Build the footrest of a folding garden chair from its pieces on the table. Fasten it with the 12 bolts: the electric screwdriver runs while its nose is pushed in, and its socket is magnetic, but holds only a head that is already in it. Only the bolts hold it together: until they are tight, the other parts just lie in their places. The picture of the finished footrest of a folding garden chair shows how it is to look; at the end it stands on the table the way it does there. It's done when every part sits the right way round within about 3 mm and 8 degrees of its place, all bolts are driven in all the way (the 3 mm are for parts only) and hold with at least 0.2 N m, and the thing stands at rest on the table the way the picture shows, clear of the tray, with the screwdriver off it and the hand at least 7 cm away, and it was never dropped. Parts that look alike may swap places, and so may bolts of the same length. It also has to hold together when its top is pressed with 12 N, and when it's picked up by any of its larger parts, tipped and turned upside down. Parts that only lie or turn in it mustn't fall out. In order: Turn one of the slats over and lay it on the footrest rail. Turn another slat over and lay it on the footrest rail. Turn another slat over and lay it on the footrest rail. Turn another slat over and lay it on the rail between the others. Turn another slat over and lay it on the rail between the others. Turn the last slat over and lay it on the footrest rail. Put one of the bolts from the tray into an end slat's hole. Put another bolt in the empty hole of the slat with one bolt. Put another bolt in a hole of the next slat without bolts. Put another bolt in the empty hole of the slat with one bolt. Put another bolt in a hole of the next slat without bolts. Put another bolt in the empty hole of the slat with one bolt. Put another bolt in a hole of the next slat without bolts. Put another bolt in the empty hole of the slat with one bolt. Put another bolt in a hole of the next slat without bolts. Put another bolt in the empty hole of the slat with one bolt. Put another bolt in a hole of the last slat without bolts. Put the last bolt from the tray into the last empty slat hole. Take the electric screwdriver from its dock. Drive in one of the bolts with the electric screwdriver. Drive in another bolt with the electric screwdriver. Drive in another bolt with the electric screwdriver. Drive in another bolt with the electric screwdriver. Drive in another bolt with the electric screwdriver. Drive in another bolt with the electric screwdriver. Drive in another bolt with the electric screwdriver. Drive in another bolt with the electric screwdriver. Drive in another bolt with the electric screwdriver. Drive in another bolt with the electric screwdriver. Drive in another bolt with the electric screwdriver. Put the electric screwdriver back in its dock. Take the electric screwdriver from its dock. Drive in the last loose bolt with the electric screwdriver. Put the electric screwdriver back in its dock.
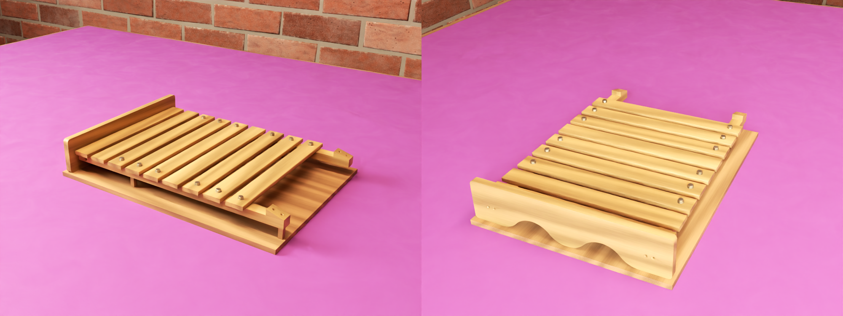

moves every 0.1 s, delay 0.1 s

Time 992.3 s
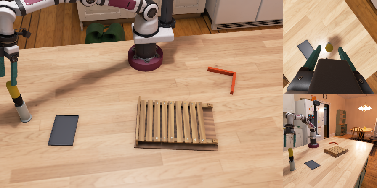C548 R379693444478594475422499563060

R504488499
R508484498500499500516
R515485497
R523489495501498499500
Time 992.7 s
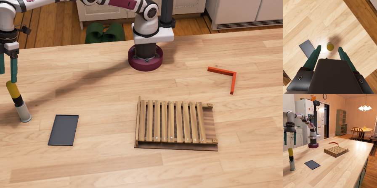C548 R381688444478594475422499562060

R533495493501497499500
R542501492502496499500
R548505492503495499500
R551508492503495498500
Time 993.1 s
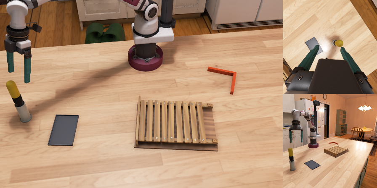C548 R394686441480595475419498559076

R551511490503494498500
R549512489504493498500
R548512489504493497500
R549512491504494497500
